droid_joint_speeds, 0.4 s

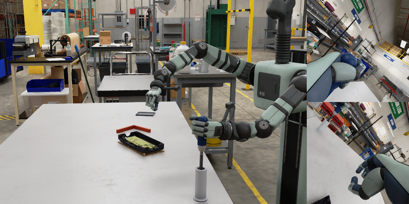R joints 122 21 29 70 -10 -20 -51, 685 -104 202, 23 23 -95, 67 67 32, 4, tips 14 27 90, 15 51 91, 6 36 63, -9 33 55. L joints 104 34 24 60 -38 32 36, 768 312 266, 75 -64 13, -63 -76 -12, 0, tips 31 -55 86, 16 -29 63, 5 -27 62, -8 -24 57. Torso joints 643. Base. Camera 1371 1296 589, -43 -88 -22, -90 44 -1

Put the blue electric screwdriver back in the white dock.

[0.00, 0.00, 0.00, 0.00, 0.00, 0.00, 0.00, 0.95, 0.000, 0.000, 0.000, 0.000, 0.000, 0.000, 0.000, 0.000, 0.000, 0.000, 0.000, 0.000, -0.33, -0.08, 0.00, -0.27, -0.14, 0.05, 0.05, 1.00, 0.000, 0.000, 0.000, 0.003, 0.000, 0.000, 0.000, 0.000, 0.000, 0.000, 0.000, 0.000, 0.000, 0.000, 0.000, 0.000]
